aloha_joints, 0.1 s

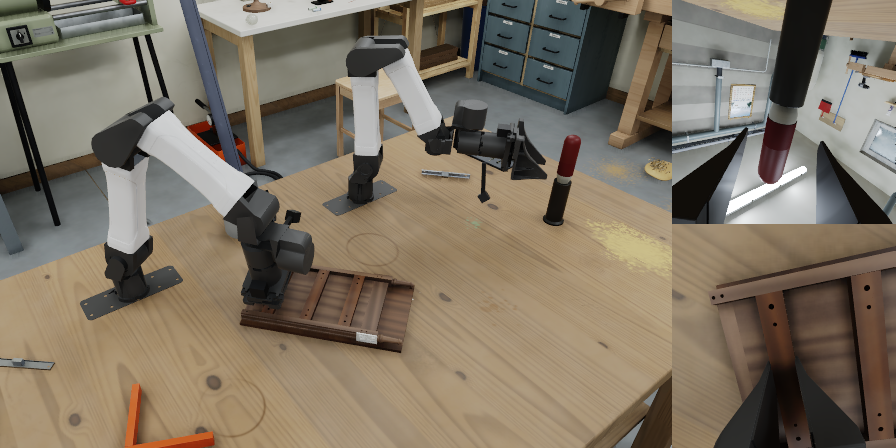R joints 36 13 115 54 76 85, 255 -58 30, -16 18 -97, 76 65 -1, 21. L joints -41 -3 153 -58 89 0, 382 572 134, 77 64 -3, -64 77 -1, 66. Camera 1027 -464 782, -67 47 -58, 59 81 -2
[-0.709, -0.057, 2.677, -1.017, 1.554, 0.004, 0.88, 0.621, 0.228, 2.006, 0.936, 1.328, 1.482, 0.28]

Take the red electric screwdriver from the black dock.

[-0.709, -0.047, 2.666, -1.016, 1.554, 0.004, 0.88, 0.621, 0.228, 2.006, 0.936, 1.328, 1.482, 0.24]
